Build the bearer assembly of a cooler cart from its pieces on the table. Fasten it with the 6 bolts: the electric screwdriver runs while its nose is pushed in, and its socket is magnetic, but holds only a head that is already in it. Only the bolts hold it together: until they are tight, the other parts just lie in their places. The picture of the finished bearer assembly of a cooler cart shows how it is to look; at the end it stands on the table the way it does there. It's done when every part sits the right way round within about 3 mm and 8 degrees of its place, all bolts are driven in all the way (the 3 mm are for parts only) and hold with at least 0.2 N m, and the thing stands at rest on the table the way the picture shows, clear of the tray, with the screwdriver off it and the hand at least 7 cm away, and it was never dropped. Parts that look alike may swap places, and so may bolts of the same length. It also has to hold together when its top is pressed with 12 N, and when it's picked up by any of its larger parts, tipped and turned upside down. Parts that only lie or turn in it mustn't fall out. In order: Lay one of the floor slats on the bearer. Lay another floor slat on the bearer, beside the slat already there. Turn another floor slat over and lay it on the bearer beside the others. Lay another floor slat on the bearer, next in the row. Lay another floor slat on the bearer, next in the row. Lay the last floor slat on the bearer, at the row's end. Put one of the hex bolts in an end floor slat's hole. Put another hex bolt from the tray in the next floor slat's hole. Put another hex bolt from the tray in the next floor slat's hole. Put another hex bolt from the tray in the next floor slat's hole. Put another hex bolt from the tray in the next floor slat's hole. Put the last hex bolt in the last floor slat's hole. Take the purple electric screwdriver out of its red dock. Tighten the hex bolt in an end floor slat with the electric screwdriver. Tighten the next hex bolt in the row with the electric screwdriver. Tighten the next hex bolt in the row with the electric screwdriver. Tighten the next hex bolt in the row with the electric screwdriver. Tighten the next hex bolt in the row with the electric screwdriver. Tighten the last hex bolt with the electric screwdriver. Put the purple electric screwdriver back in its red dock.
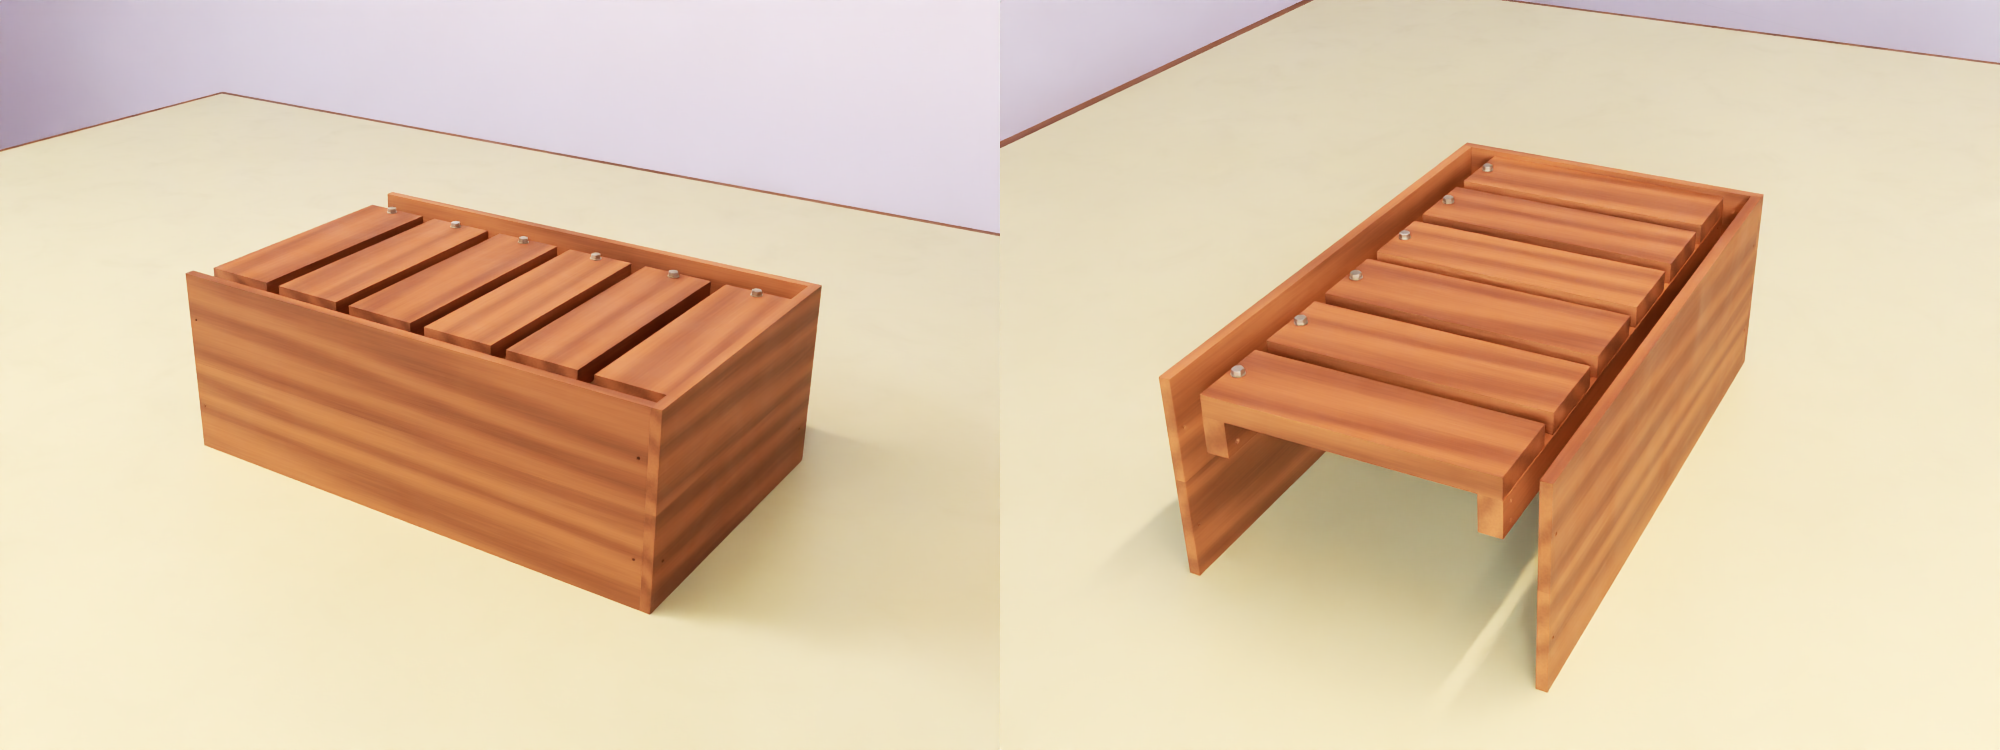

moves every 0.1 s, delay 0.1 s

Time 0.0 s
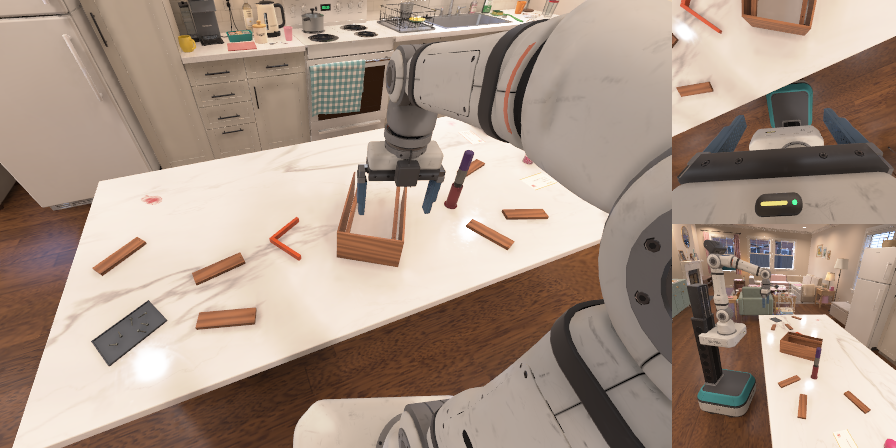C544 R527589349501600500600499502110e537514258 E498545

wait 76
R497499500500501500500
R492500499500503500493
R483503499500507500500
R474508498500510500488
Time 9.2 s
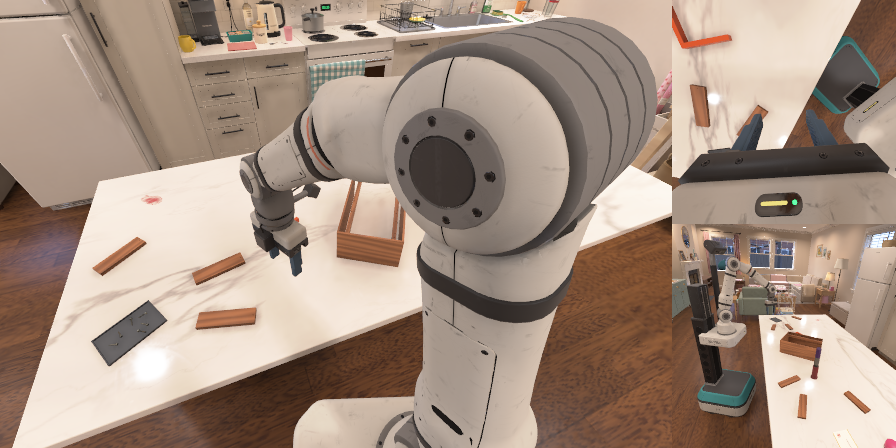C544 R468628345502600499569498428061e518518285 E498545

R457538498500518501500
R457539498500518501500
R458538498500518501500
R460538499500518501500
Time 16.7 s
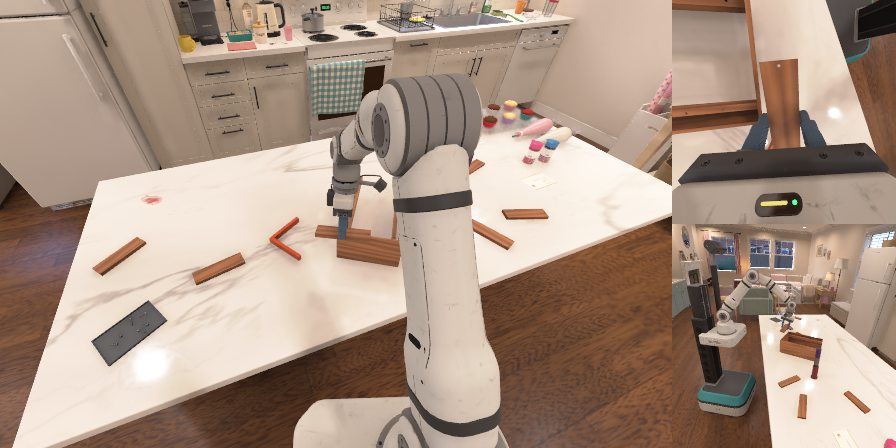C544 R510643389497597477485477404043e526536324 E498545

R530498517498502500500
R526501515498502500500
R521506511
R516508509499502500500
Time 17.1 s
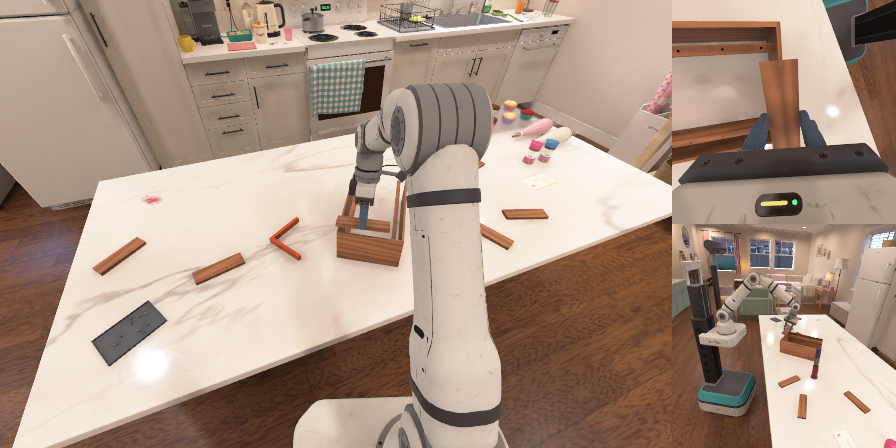C544 R521642395496597474482474405043e530539328 E498545

R510510505
R506510504
R503507502
R502504500
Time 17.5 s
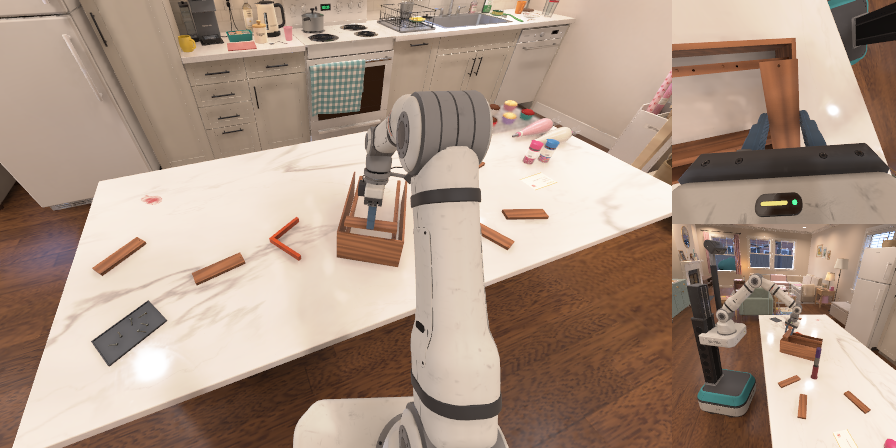C544 R526646398495596473481473406043e533542332 E498545

R501502499
hold
R499500500
hold
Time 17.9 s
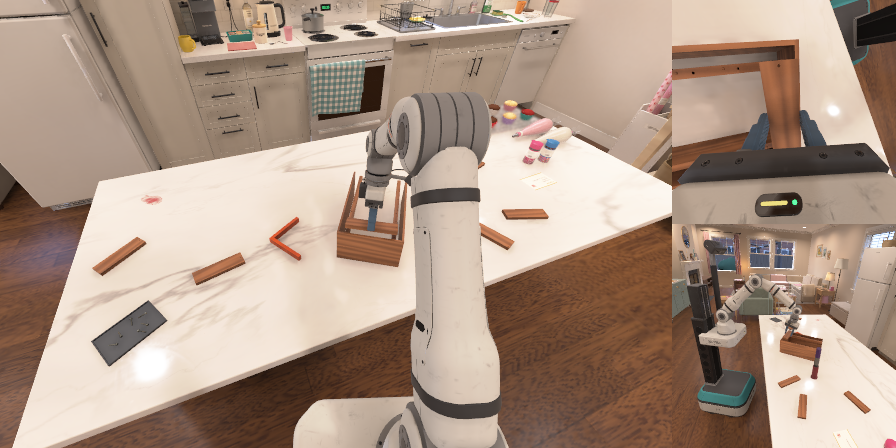C544 R526648398495596474481473406043e533543333 E498545

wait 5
R500501500
R501503499
R501506499
R500507499
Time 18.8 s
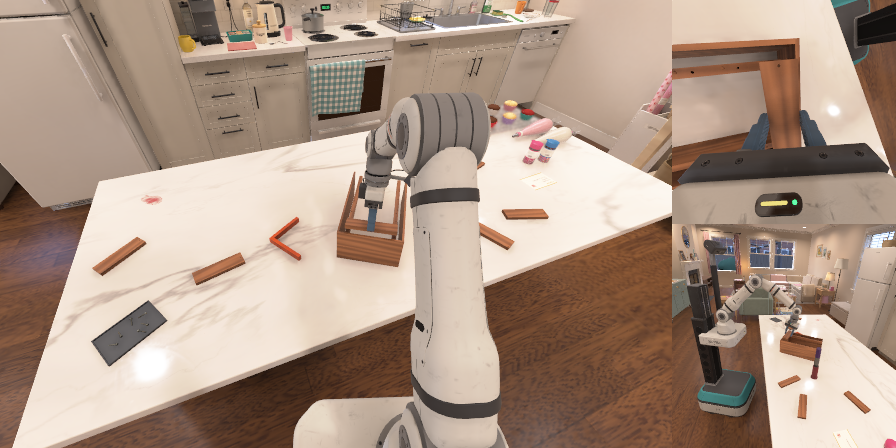C544 R526648398495596474481473406043e533543333 E498545

R500508499
R500507498
R500505499
R500503500
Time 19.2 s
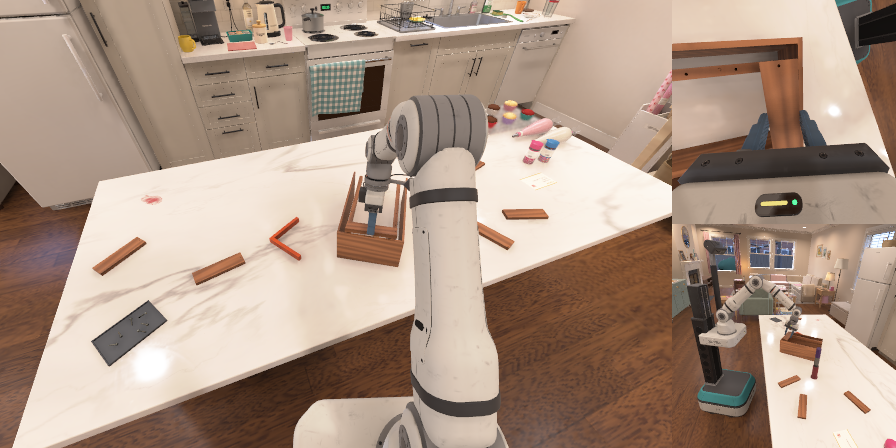C544 R526652397495596474481473406043e533544334 E498545

hold
hold
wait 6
R500500499500500500514
R500500499500500500507
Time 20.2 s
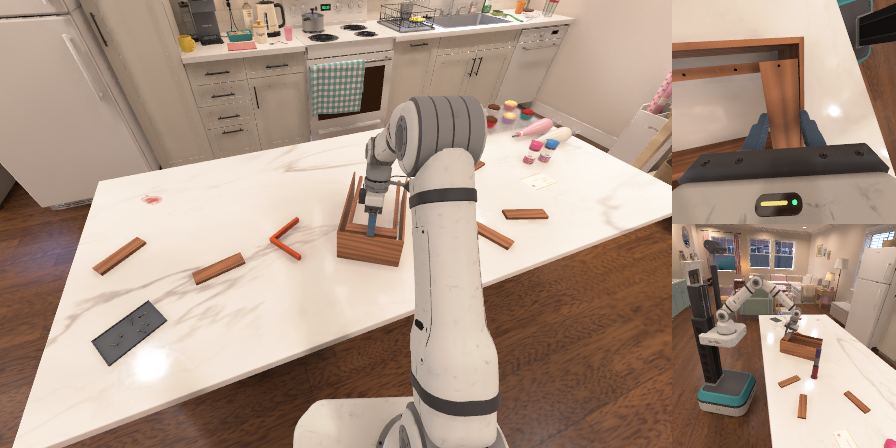C544 R526652397495596474481473406043e533544334 E498545

hold
hold
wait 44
R500499500
R499497500
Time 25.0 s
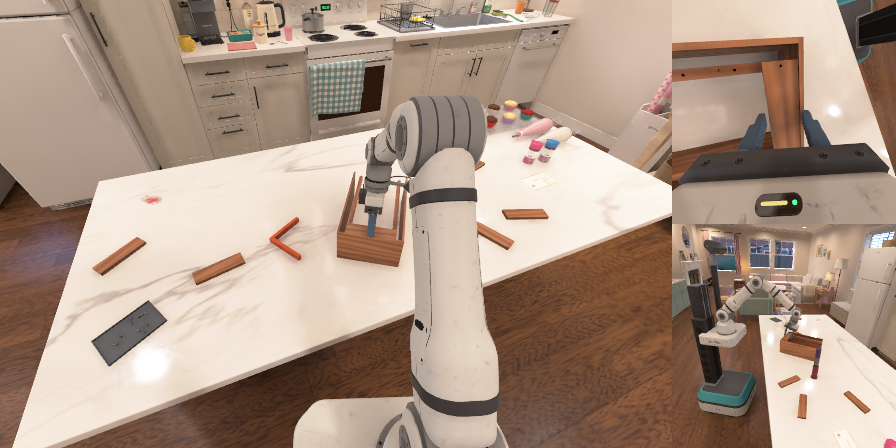C544 R526652397495596474481473406050e533544334 E498545

R497493500500499500500
R493487499501498500500
R486482498501497500505
R477479496501495500500
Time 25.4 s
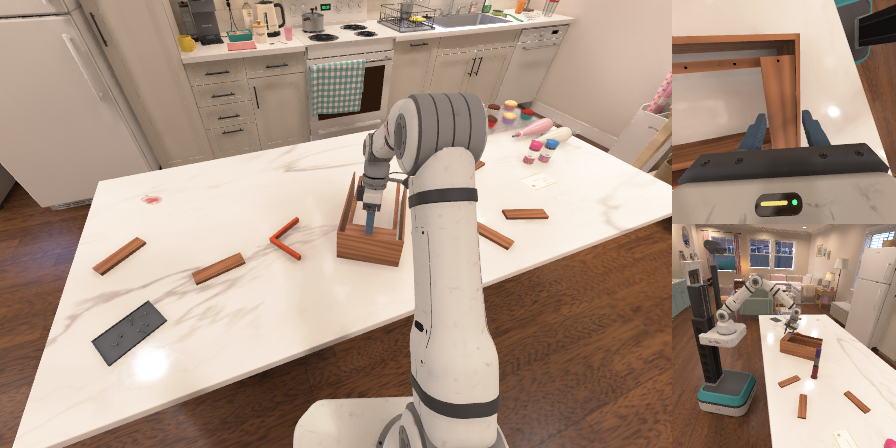C544 R524649397496597474482474405050e532543333 E498545

R467479496502493500500
R458481495503492500500
R452485494503491500500
R449491493503491500500
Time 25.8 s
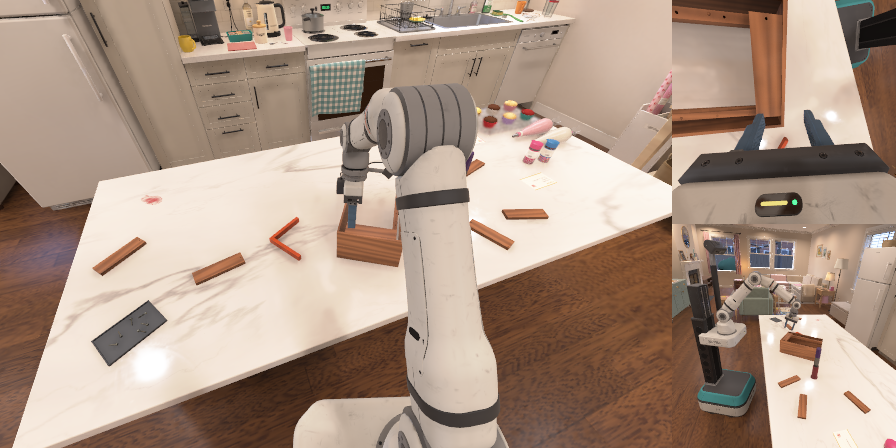C544 R509640395499597477492477403055e526539328 E498545

R448496493503491500500
R447499493503491500500
R447502493503491500504
R447504493503491501500
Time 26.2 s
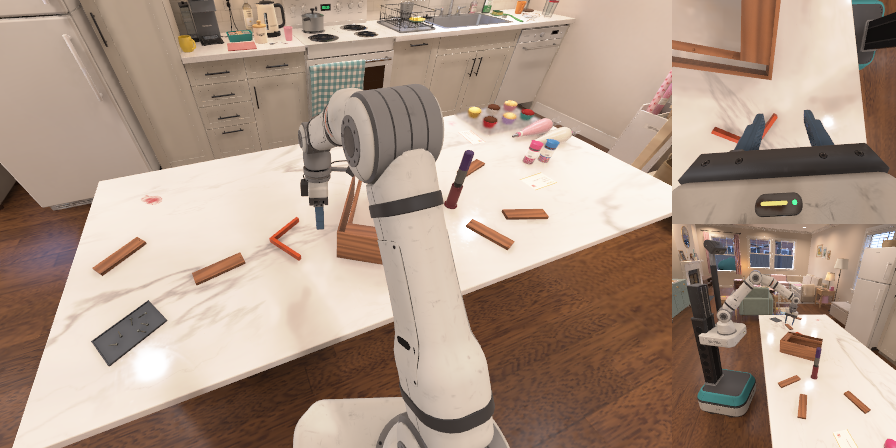C544 R487639392502598482506481402055e515538324 E498545

R448506493503491501500
R448509494503491501500
R447512494503491501500
R447513494503491501500
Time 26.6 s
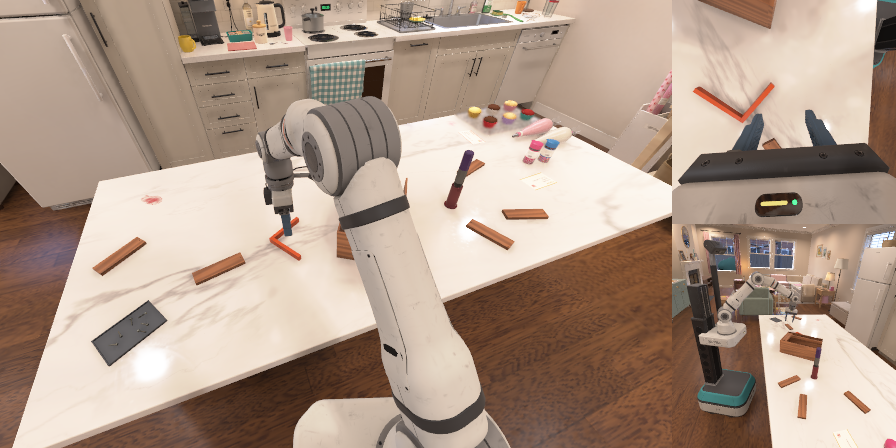C544 R464642390504599486519486403059e504542324 E498545

R449515493503491501500
R451517494503491502500
R452519494503491502500
R452520495503491502500
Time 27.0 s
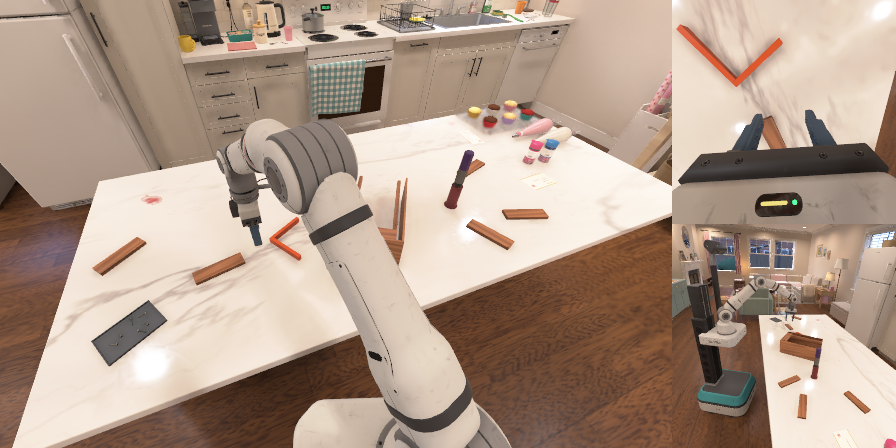C544 R440650387504600492534491406059e489551324 E498545

R454522495503491502500
R459522495503492502500
R464521495503493501500
R469521496502493501500
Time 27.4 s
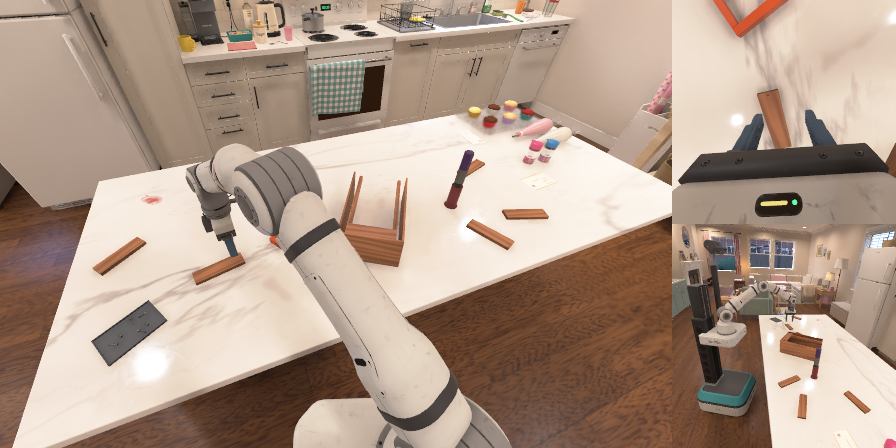C544 R424658385503600495544495410059e481559324 E498545

R475522497502494502500
R481521498502495502500
R485518497502496501500
R489515498501497501500
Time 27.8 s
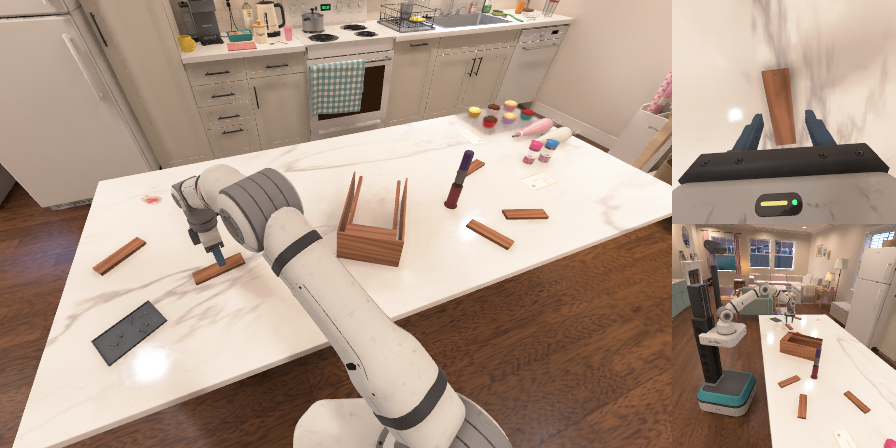C544 R413668383502600499552498415059e472569325 E498545

R493511500500498501500
R497508500
R498505499501499500500
hold
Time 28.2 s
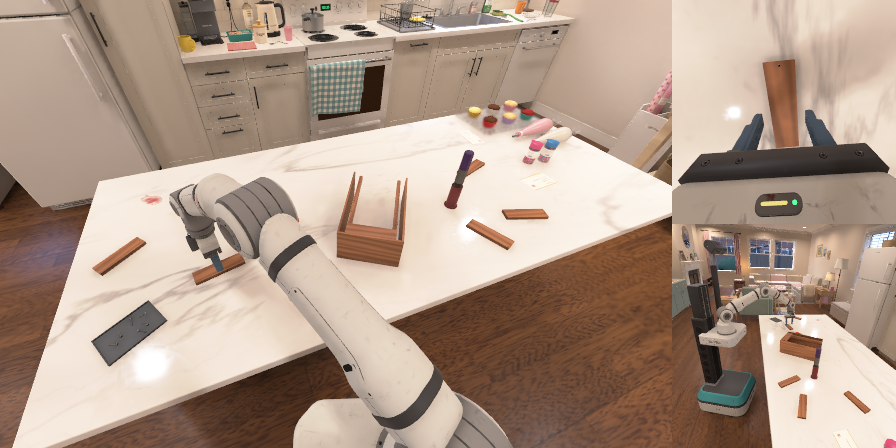C544 R411672383501600499553498416059e471572325 E498545

R500499500500500500500
hold
hold
hold
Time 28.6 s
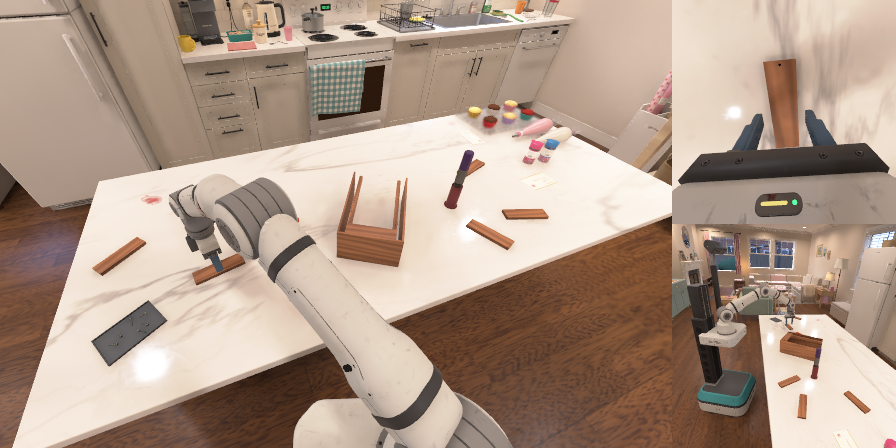C544 R411672383501600499554499416059e471572325 E498545

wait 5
R500502500
R500506500500500500497
R501511500
R501514500500500500495
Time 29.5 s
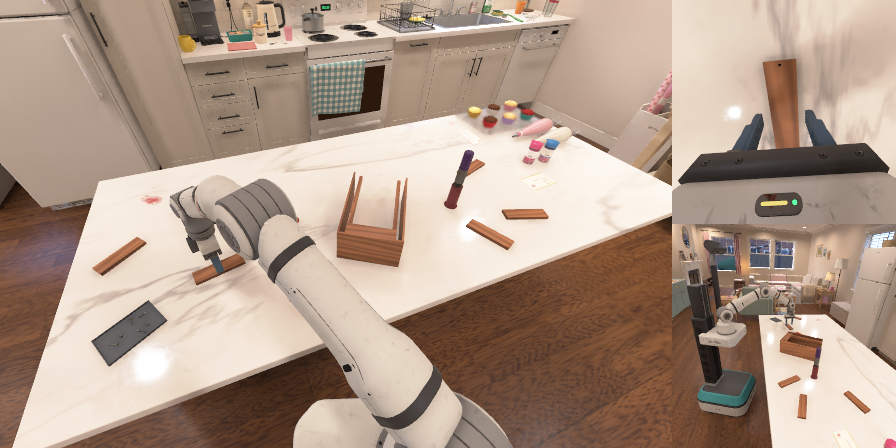C544 R411673383501600499554499416059e471572325 E498545

R501513500500500500505
R500509500
R500504499
hold
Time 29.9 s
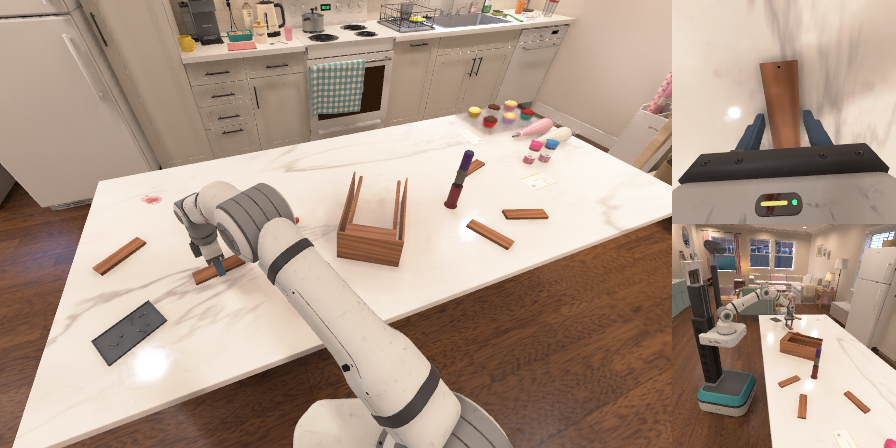C544 R411678383501600499554499416054e470575326 E498545

R500500500
R500500500500500500460
R500500500500500500460
R500500500500500500460
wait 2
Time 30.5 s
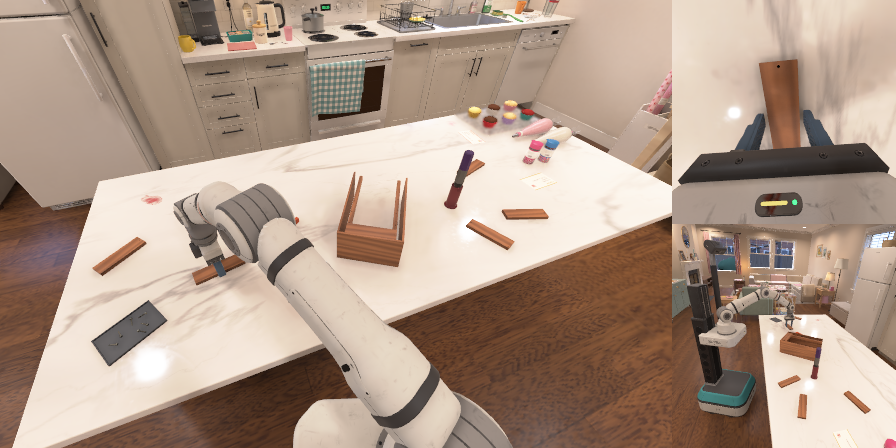C544 R411679383501600499554499416052e470575326 E498545

R500500500500500500460
R500500500500500500490
R500500500500500500490
R500500500500500500490
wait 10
R500499499
R500497499
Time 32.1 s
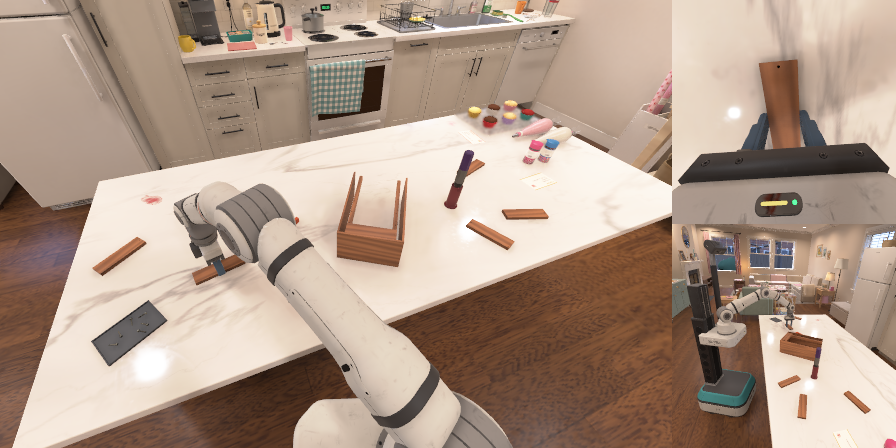C544 R411679383501600499554499416043e470575326 E498545

R502493500
R506486501500502500500
R511479503499503500500
R519472504499505499500
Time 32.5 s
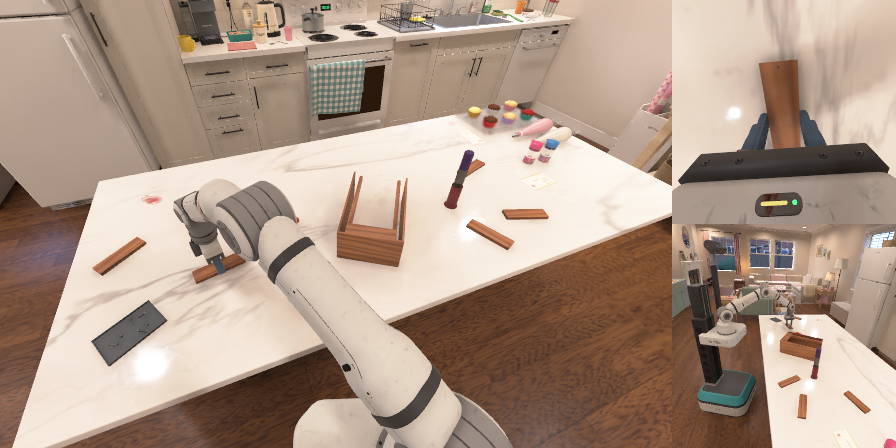C544 R412676383501600499553499415043e471573326 E498545

R527468506499507499500
R535467508498508499500
R540468509498508499500
R543471510498509499500
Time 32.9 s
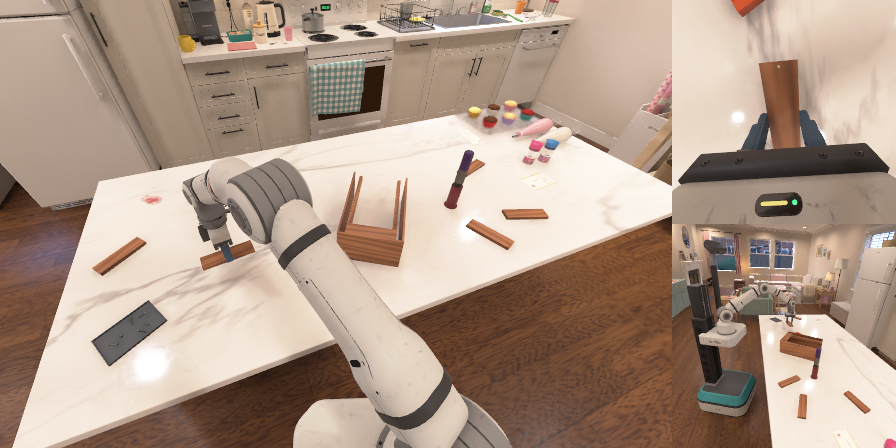C544 R423663386502600497545497411043e478562326 E498545

R545473510498509499500
R547476511498509499500
R548477511498509498500
R549479511498509498500
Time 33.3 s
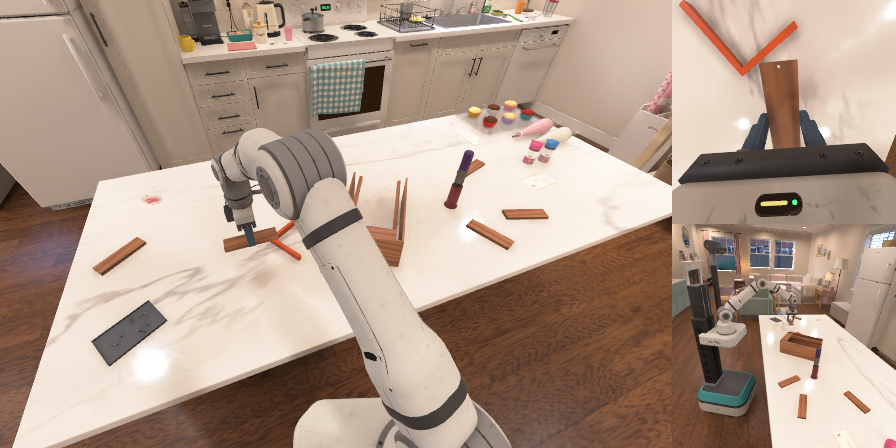C544 R442652390502600494533494406043e490552325 E498545

R550481511498508499500
R551484512497508499500
R551485512497509499500
R550486512498509499500
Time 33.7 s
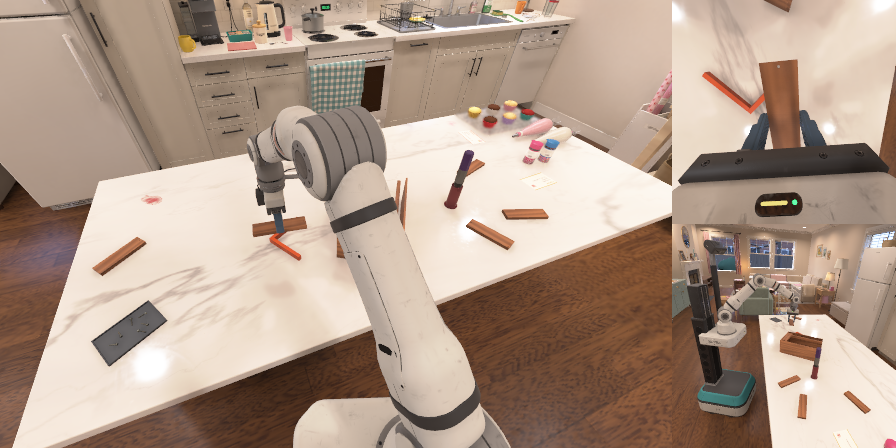C544 R463644395502600491520490403043e502545326 E498545

R551488512498509500500
R551491512498509500500
R551494512498509499500
R550496512498508499500
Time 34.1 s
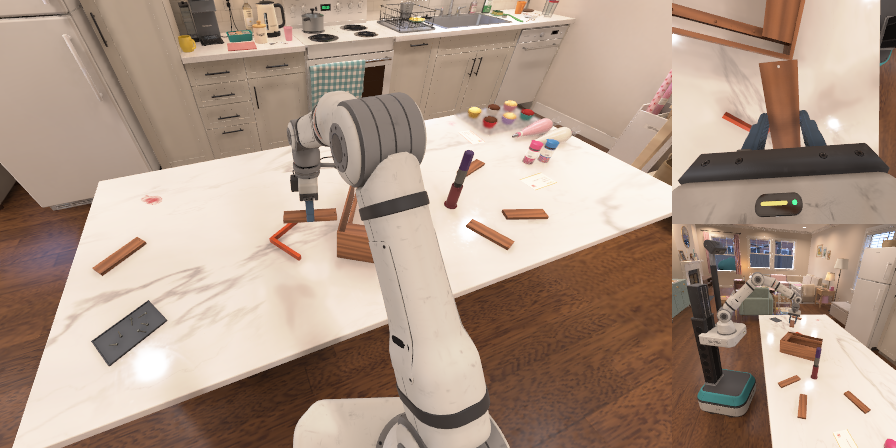C544 R485639400501599487507487401043e513542327 E498545

R550497511498508499500
R548500510498508500500
R545502510498508500500
R541505509499507500500
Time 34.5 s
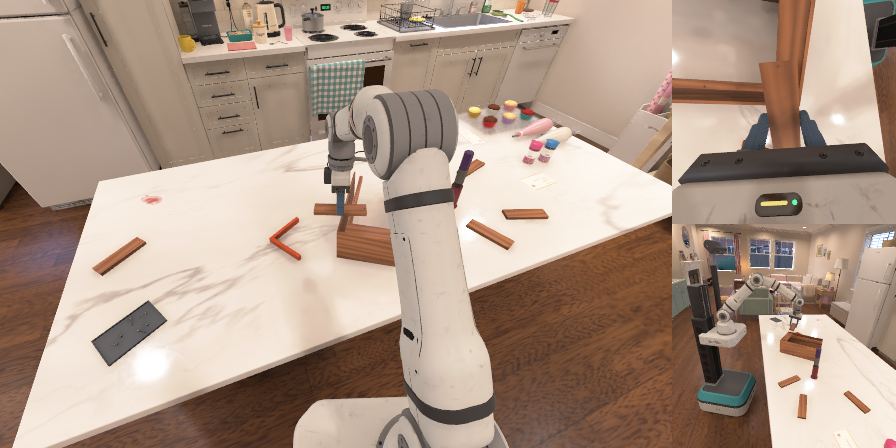C544 R506638405499599484495484401043e523542330 E498545

R537507508499506499500
R531509507499506499500
R525511506499505500500
R519513504499504500500
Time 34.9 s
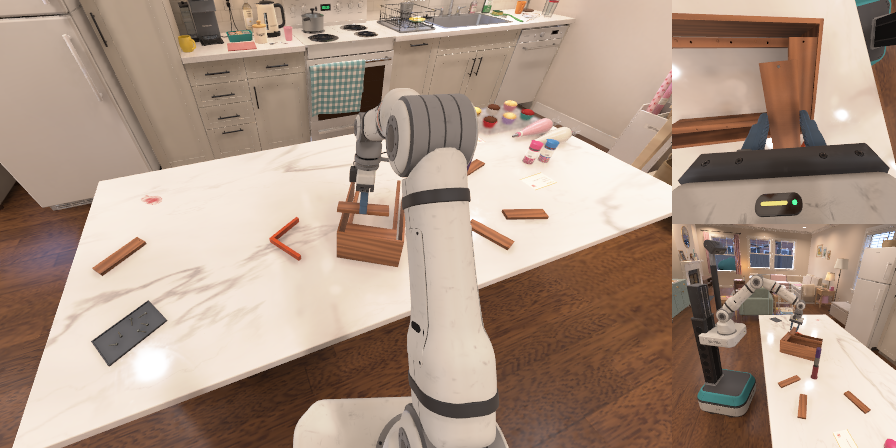C544 R523641409498598482484482403043e532545335 E498545

R514513503499503500500
R509512502
R505510501500501500500
R502507500
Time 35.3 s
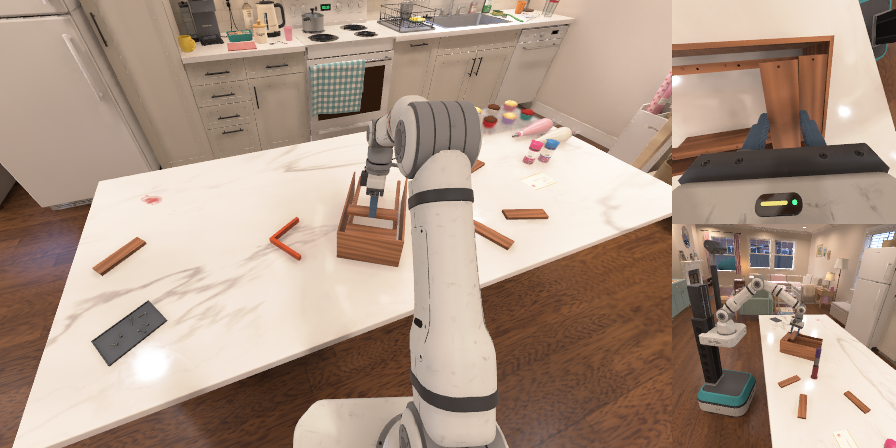C544 R529647410497598481481481404043e534548337 E498545

R500504500
hold
hold
hold
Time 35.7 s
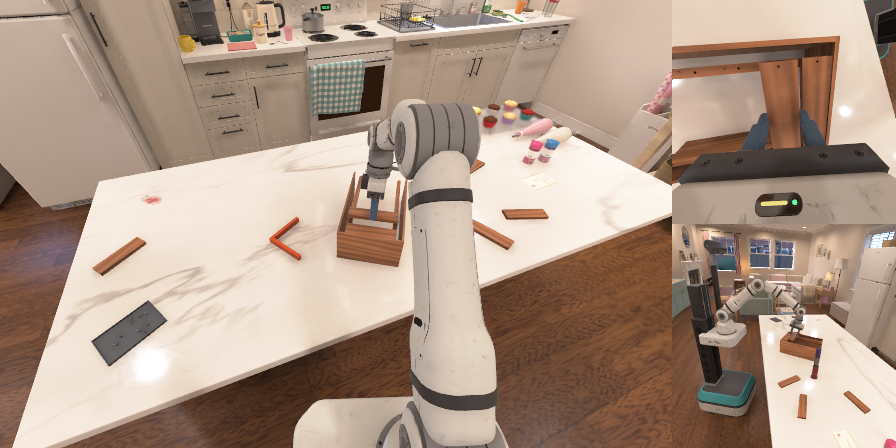C544 R529648410497598481480481404043e534548338 E498545

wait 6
R501501499
R501504499
R500507499
R500508499
R500507500
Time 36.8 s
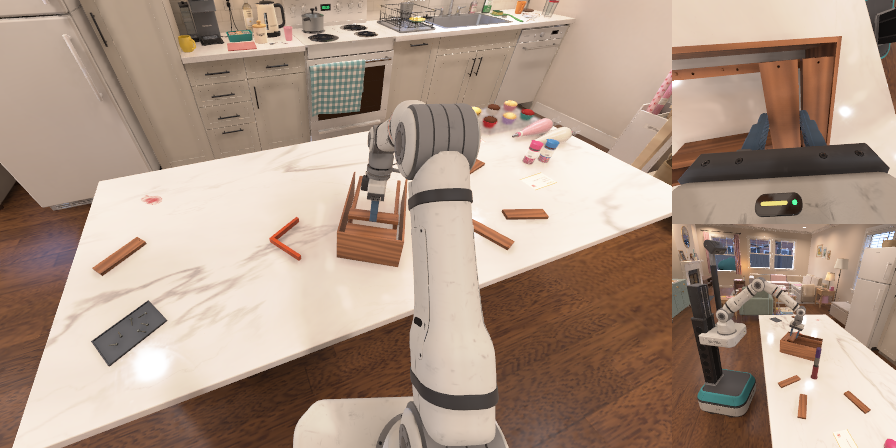C544 R529650410497598481480481404043e534549338 E498545

R500505500
R500504500
hold
hold
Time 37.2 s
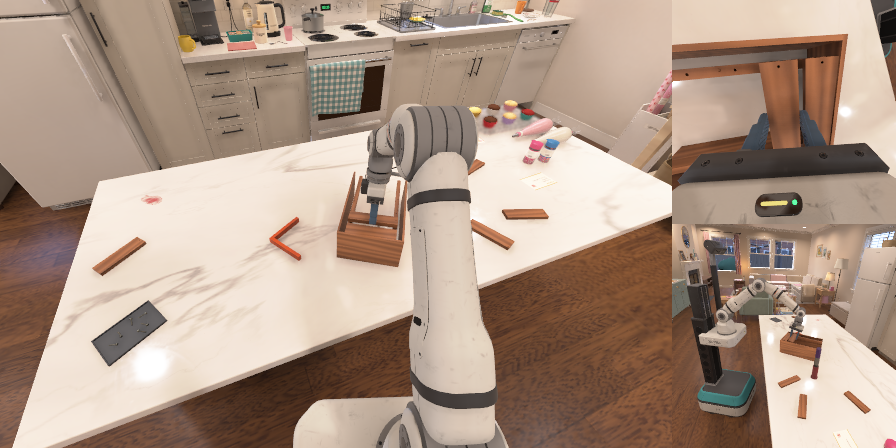C544 R529653410497598481480481404043e534550339 E498545

hold
hold
hold
R500500500
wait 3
R500500500500500500514
R500500500500500500507
hold
hold
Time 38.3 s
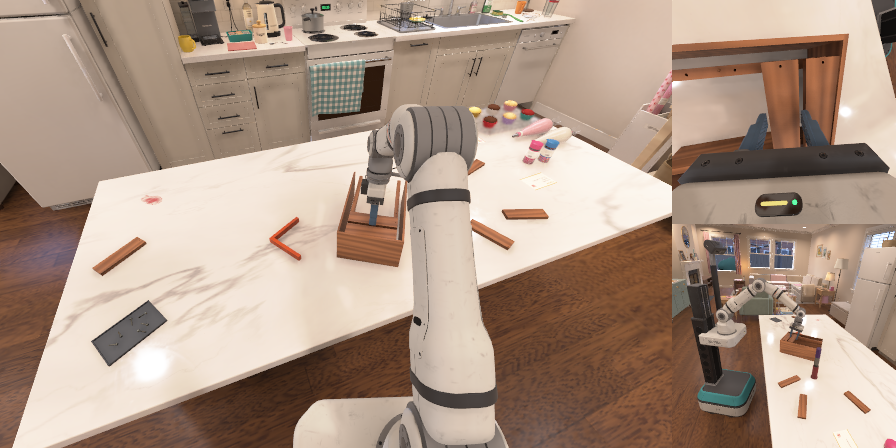C544 R529653410497598481480481404051e534550339 E498545

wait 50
R500497500
R502494500500501500500
R506488500501502502500
R512483501502503504505
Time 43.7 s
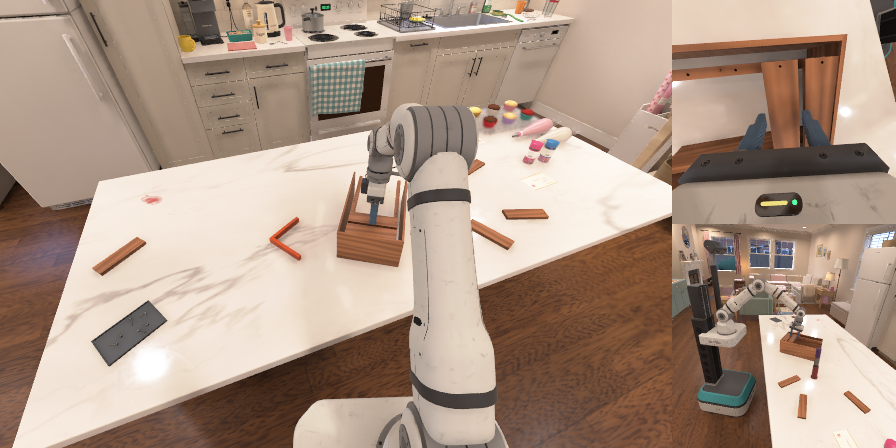C544 R529652410497598481480481404050e534549338 E498545

R521479502503505506500
R530477503503507508503
R539480504504509510500
R545484505506510511500
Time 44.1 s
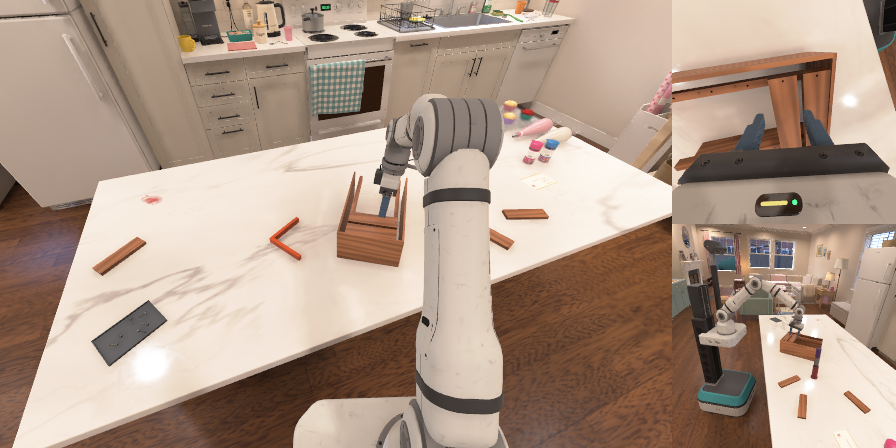C544 R538644411487598485474482405053e541545335 E498545

R549490504506510511500
R552494504506509511503
R553499505507509510500
R554503505507510510500
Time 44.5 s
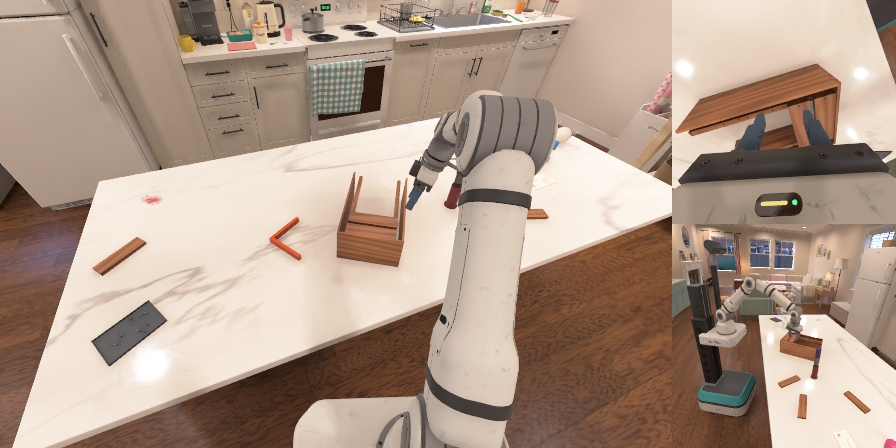C544 R561639413468595498463486408056e558545331 E498545

R553506504507510510500
R553508505508509510500
R551511505509509510500
R550514505509509510505
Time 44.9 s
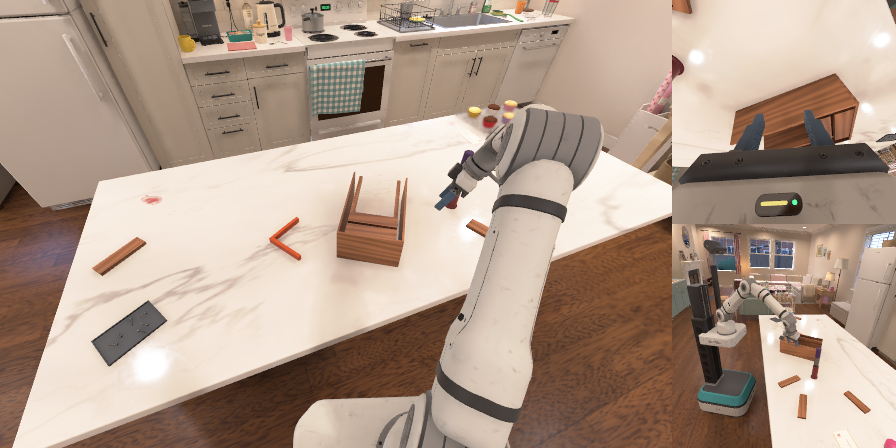C544 R581641415457589512453489412056e569549331 E498545

R549517505509509509500
R548519505509509509500
R546521505509509509500
R544522504509509508497
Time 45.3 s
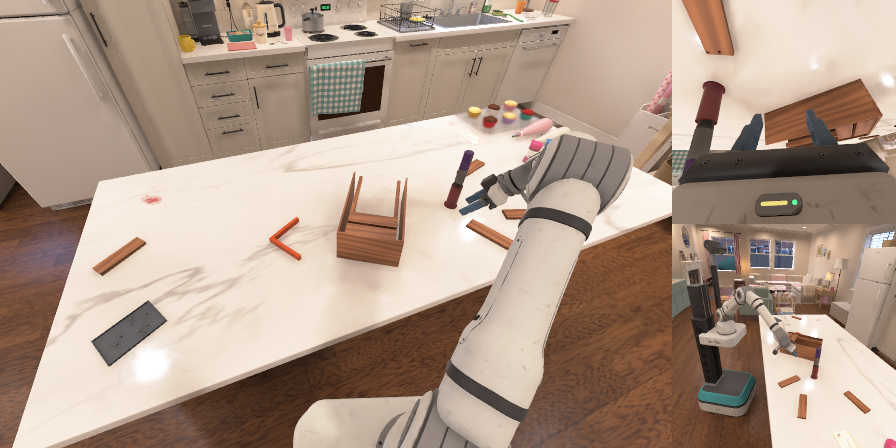C544 R602648417447580529443492418061e585559331 E498545

R541523504509508507500
R536524503509507506500
R530524503508507506500
R525522502507506505500
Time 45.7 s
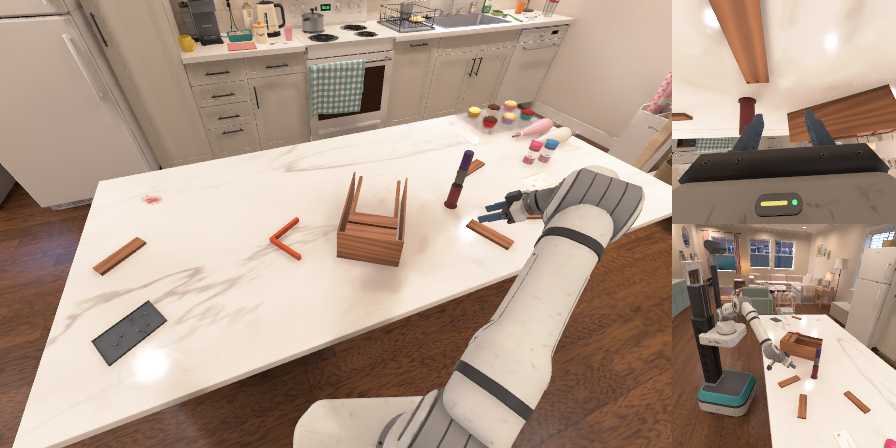C544 R619658419443569545435496424058e597573330 E498545

R521521502506505504500
R516520502505504503500
R511516501504503502500
R507512501503502502500
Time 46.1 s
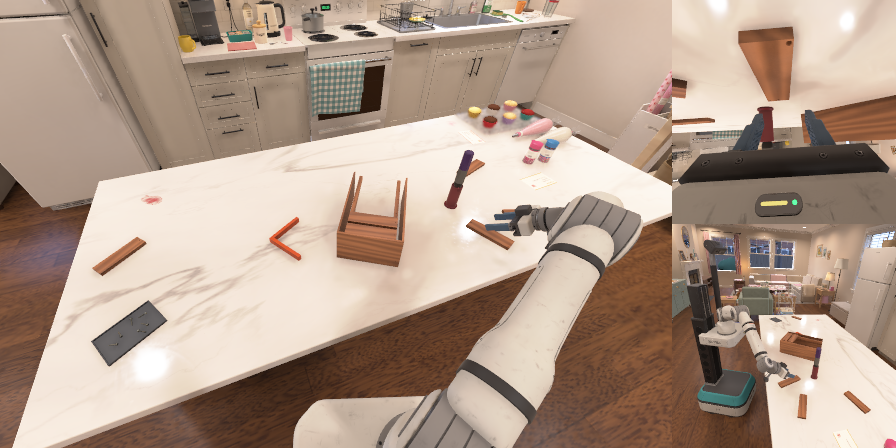C544 R629667420442560555430498429058e604585330 E498545

R503508501502502501500
R501506500
hold
hold
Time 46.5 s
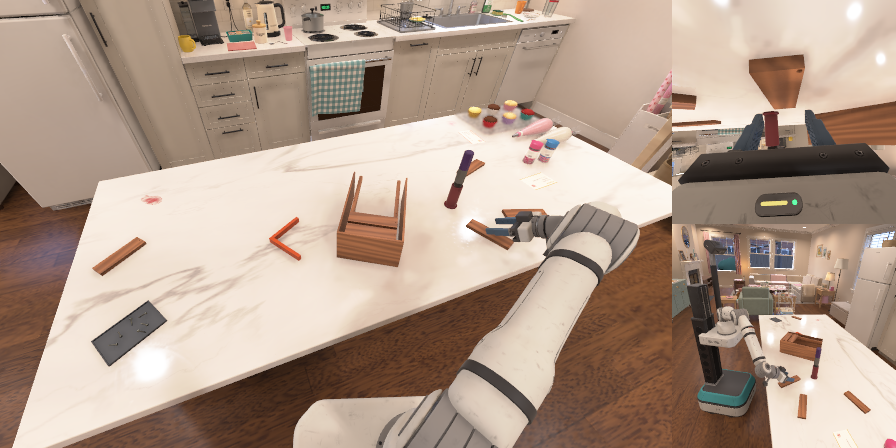C544 R631671420443558558428499431058e606588330 E498545

hold
hold
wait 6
R500502500
R500505500
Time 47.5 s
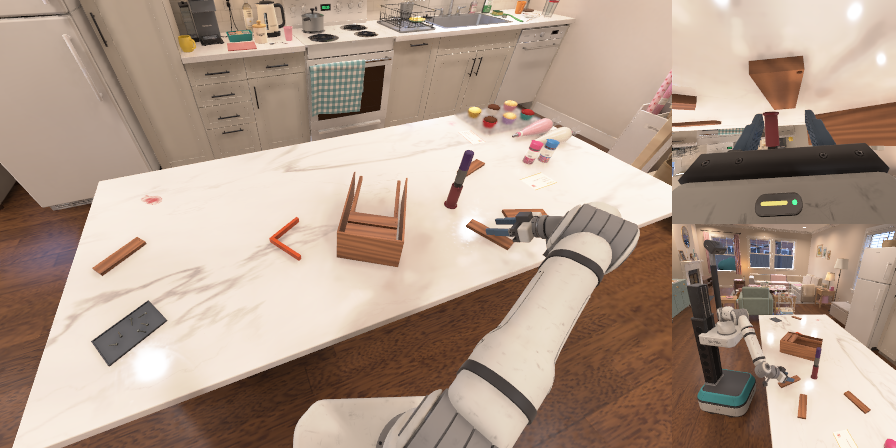C544 R631671420443558558428499431058e606589330 E498545

R500509500500500500503
R500512500
R500513500500500500496
R500510500
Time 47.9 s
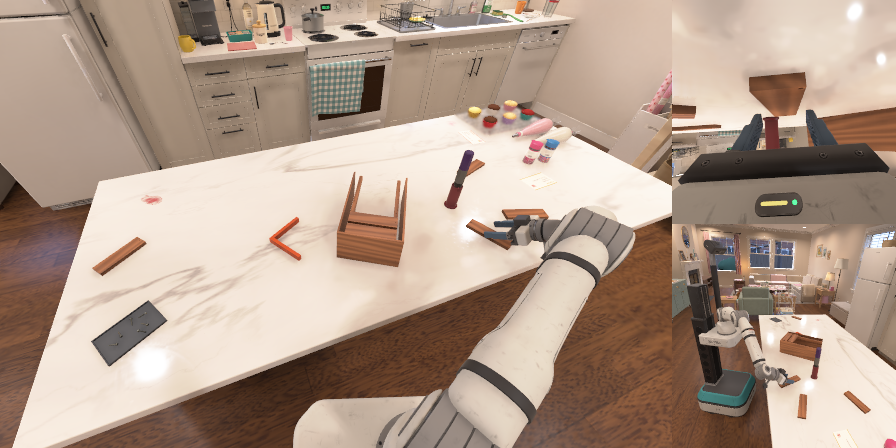C544 R631675420443558558428499431061e607591330 E498545

R500505500
hold
R500501499
R500500499500500500460
